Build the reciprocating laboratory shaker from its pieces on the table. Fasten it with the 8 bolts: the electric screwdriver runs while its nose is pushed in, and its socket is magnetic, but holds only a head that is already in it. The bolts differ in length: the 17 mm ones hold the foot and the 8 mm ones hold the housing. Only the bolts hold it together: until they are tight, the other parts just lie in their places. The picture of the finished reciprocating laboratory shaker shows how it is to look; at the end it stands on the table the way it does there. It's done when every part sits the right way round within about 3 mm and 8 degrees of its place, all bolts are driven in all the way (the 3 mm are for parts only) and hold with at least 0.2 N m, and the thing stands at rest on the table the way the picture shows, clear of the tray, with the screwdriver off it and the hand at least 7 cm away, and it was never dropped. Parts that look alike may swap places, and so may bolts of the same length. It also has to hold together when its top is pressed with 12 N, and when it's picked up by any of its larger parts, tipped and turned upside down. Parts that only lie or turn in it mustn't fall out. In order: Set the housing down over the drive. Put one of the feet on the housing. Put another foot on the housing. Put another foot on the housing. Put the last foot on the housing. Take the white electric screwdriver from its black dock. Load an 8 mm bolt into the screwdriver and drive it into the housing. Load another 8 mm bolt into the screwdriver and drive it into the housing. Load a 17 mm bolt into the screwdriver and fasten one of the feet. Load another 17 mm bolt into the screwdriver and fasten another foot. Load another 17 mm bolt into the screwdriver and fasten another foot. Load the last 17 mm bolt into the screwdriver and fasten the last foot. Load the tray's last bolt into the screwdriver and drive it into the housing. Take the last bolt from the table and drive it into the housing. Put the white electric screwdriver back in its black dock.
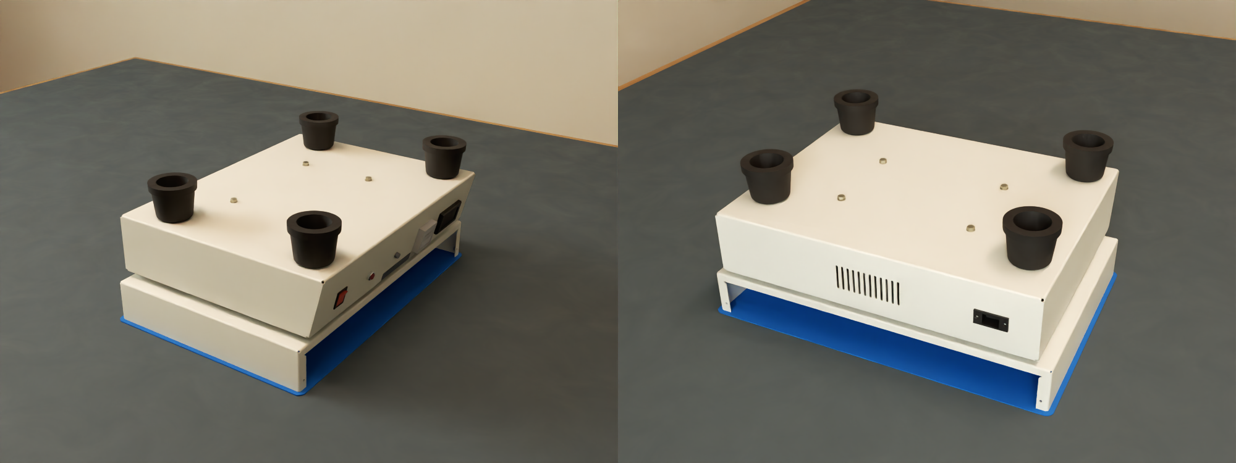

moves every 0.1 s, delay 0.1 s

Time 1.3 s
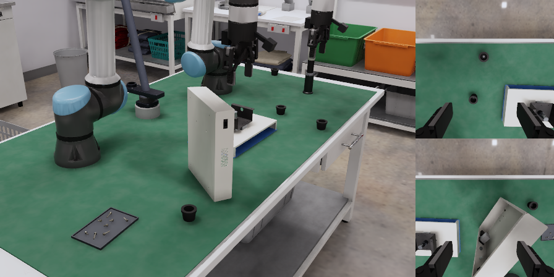C525 R524595548499600501444500417085 L601606657499600499444499417085

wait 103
R499500500500497500500
R497500501499492500500
R495500501499485500500
R494499502499479499500
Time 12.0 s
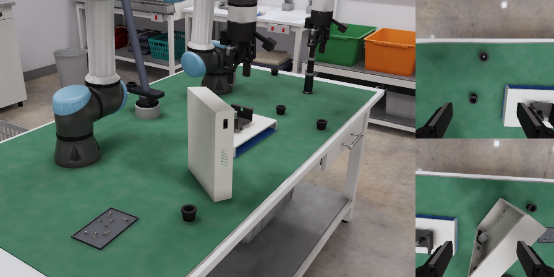C525 R523595548499600500452500412085 L601606657499600499444499417085

R492499503498473499500
R490500503497469500500
R490500503497467501500
R490499503498467501500
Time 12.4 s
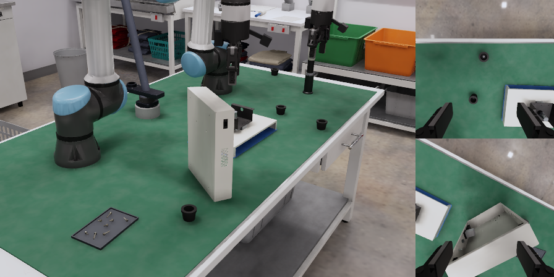C525 R520595549501600497493498400085 L601606657499600499444499417085

R490499504498467501500
R490499504497467501500
R490499504496467501500
R490498503497467501500
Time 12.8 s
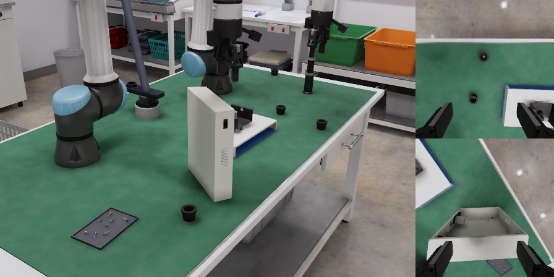C525 R515595551502600495543494410085 L601606657499600499444499417085

R490499503497467502500
R489499504496467502500
R490500504496467502500
R490500503496467503500
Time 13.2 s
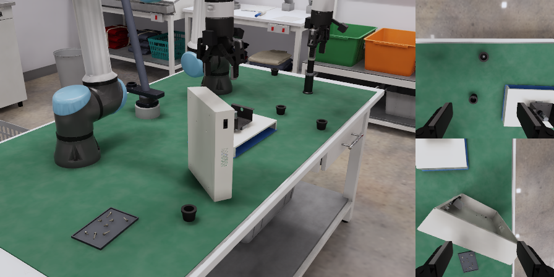C525 R511595553504600491582492443085 L601606657499600499444499417085

R490500502496467503500
R490499502497467503500
R490500502496468504500
R490500503496468504500
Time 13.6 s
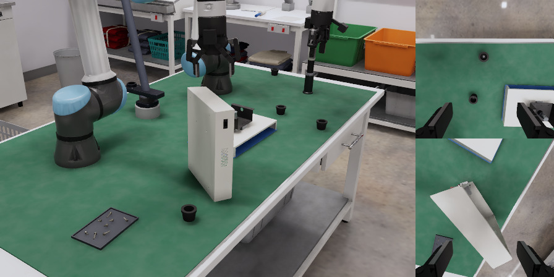C525 R506595554505599488599494490085 L601606657499600499444499417085

R491499503496470503500
R492500502497475503500
R494499502497482503500
R496500502498489502500
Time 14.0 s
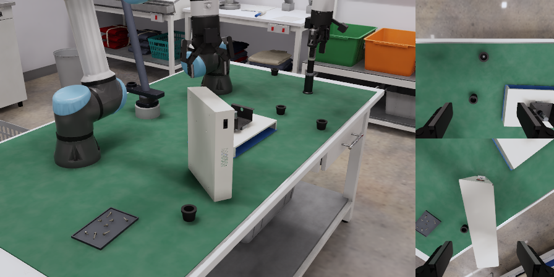C525 R503595555506599485595499532085 L601606657499600499444499417085

hold
R500500500500499500500
hold
hold
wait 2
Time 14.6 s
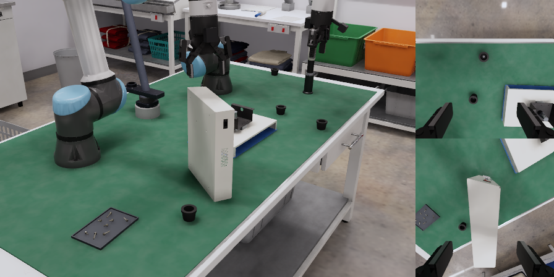C525 R502595555506599485592500538085 L601606657499600499444499417085

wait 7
R500501500
R500504499
R501510498
R501516496
R501520496
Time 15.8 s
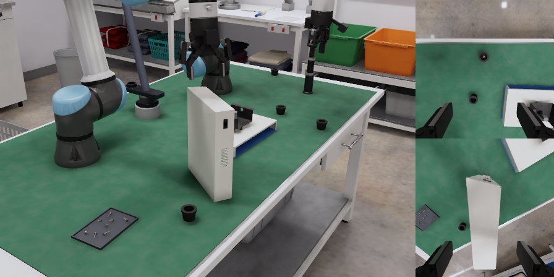C525 R502597555506599485592500538085 L601606657499600499444499417085

R501522496
R500522496
R500521496
R501517498
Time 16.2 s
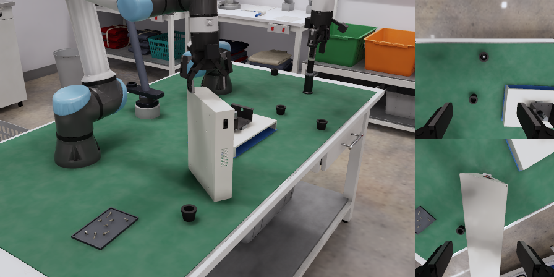C525 R503606553506599485592501538085 L601606657499600499444499417085

R501512499
R501506499
hold
hold
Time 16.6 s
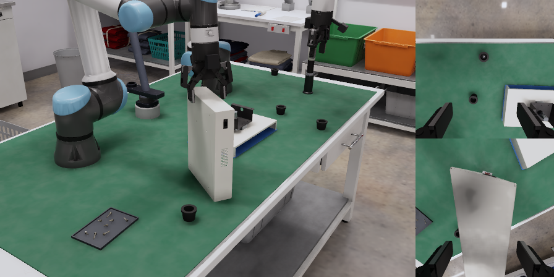C525 R503612552506599485592501538085 L601606657499600499444499417085

R500500500
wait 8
R500500500500500500460
R500500500500500500460
R500500500500500500460
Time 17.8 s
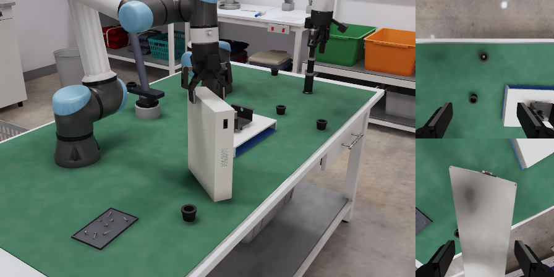C525 R503612552506599485592500538066 L601606657499600499444499417085

R500501500500500500490
R500501500500500500490
R500501500500500500490
hold
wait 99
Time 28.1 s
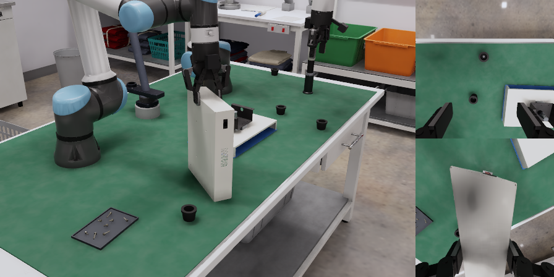C525 R503612552505599484592501538054 L601606657499600499444499417085

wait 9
R500500500
R500496500
R501491500
R501482500501501499500
R504474502501503499500
R508470506501507498500
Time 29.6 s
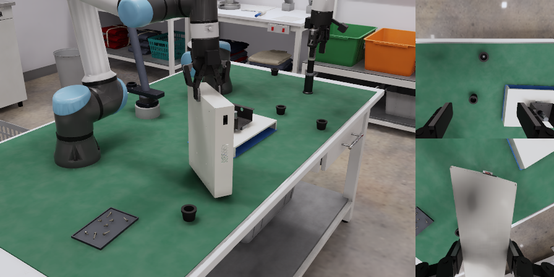C525 R503607552506599486593500537054 L601606657499600499444499417085

R513471510502512497500
R518473516504516496500
R521475520505520496500
R522476523506522496500
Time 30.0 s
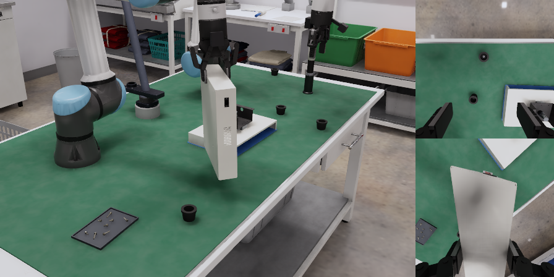C525 R510596558508599489598494517054 L601606657499600499444499417085

R523477524506522496500
R523479524506522497500
R523481526507523498500
R521483527508522498500
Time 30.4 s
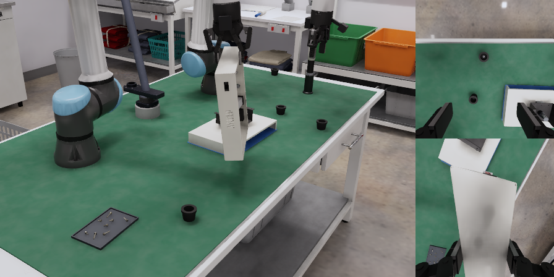C525 R519587568509599494597490480054 L601606657499600500444499417085

R520484528507522498500
R520485530507523499500
R519486530508523500500
R517487530508522499500
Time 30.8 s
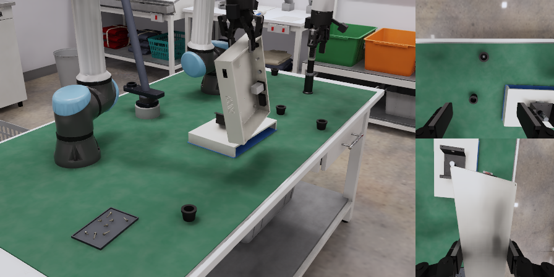C525 R528581581508600500583493445054 L601606657499600500444499417085

R516488531508522500500
R515489533508522501500
R515489533508522501500
R513490533507523501500
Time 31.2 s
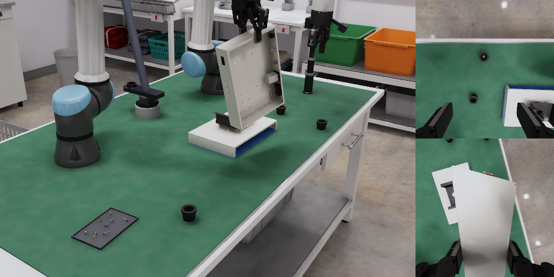C525 R535576595507600506559501419054 L601606657499600500444499417085

R512492533507523502500
R512492534508522503500
R511493534508522504500
R510493536507523504500
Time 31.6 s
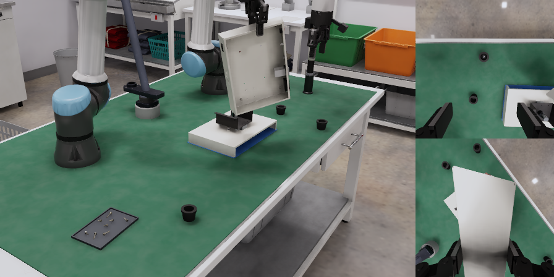C525 R540573610505599512526511404054 L601606657499600500444499417085

R509495537506522504500
R508497537506522504500
R505499537507522505500
R503500538506522505500
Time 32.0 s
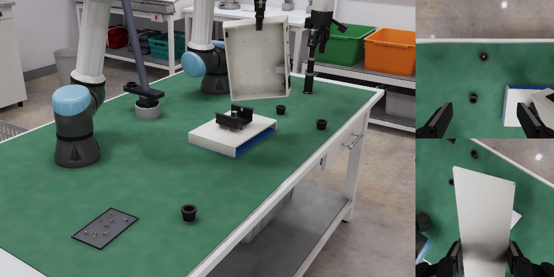C525 R544572626502598517490517402054 L601606657499600500444499417085

R503502538506522506500
R502504535506521506500
R501508529506519505500
R498512521506515503500
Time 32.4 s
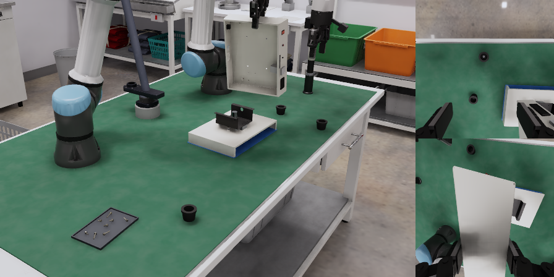C525 R544575643499597524455521413054 L601606657499600500444499417085

R495516510507510501500
R491520498507505498500
R489525488507502496500
R488527484507501495500
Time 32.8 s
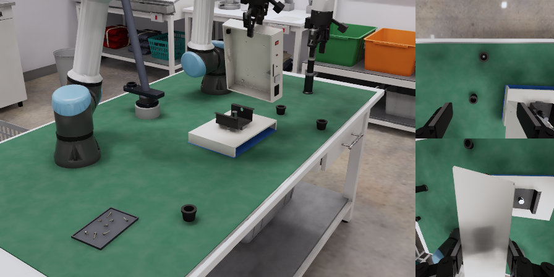C525 R542584646503594533444529422054 L601606657499600499444499417085

R488527483507500495500
R489523485506500496500
R491517488505500497500
R494510492503499497500
